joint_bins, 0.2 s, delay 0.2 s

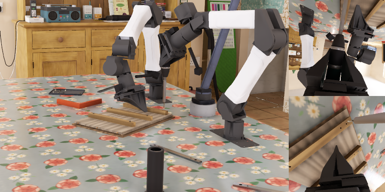R joints 41 15 113 42 64 31, 236 -21 33, -17 42 -89, -17 88 45, 0. L joints 70 -30 124 29 90 0, 172 4 205, 30 -78 -55, 93 36 0, 34. Camera 938 1542 473, -40 -89 -22, -92 40 2

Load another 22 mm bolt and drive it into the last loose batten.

128 128 128 128 128 128 0 127 128 129 127 126 128 83
